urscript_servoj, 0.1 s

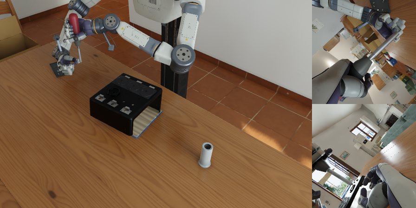R joints 42 41 -72 73 5 49 140, 544 -76 914, -32 94 12, 95 31 6, 0, tips 18 36 106, 19 58 108, 6 43 72, -10 41 63, -21 40 57. L joints 53 28 -62 114 19 -38 -56, 597 -52 1083, 98 -20 -4, 20 96 20, 0, tips 35 -57 106, 19 -34 73, 6 -35 74, -9 -30 72, -21 -28 70. Torso joints 706. Base. Camera 1078 919 1611, -55 -50 -66, -67 74 0
servoj([0.7346, 0.7116, -1.2566, 1.2769, 0.0863, 0.8495, 2.4379]) # right
rq_move(255) # right
set_thumb([0.018, 0.036, 0.106]) # right
set_index([0.019, 0.058, 0.108]) # right
set_middle([0.006, 0.043, 0.072]) # right
set_ring([-0.010, 0.041, 0.063]) # right
set_little([-0.021, 0.040, 0.057]) # right
servoj([0.9333, 0.4955, -1.0842, 1.9960, 0.3331, -0.6579, -0.9795]) # left
rq_move(255) # left
set_thumb([0.035, -0.057, 0.106]) # left
set_index([0.019, -0.034, 0.073]) # left
set_middle([0.006, -0.035, 0.074]) # left
set_ring([-0.009, -0.030, 0.072]) # left
set_little([-0.021, -0.028, 0.070]) # left
set_torso([0.706])
set_base([0.000, 0.000, 0.0000])

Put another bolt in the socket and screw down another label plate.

servoj([0.7936, 0.7060, -1.2820, 1.1590, -0.0182, 1.0155, 2.3622]) # right
rq_move(249) # right
set_thumb([0.018, 0.034, 0.106]) # right
set_index([0.019, 0.060, 0.108]) # right
set_middle([0.006, 0.043, 0.074]) # right
set_ring([-0.010, 0.041, 0.066]) # right
set_little([-0.021, 0.039, 0.060]) # right
servoj([0.8715, 0.5412, -1.0102, 2.0446, 0.2386, -0.7619, -0.9110]) # left
set_thumb([0.034, -0.070, 0.099]) # left
set_index([0.020, -0.043, 0.056]) # left
set_middle([0.006, -0.043, 0.051]) # left
set_ring([-0.011, -0.041, 0.047]) # left
set_little([-0.022, -0.041, 0.044]) # left
set_base([0.000, 0.000, -0.0002])
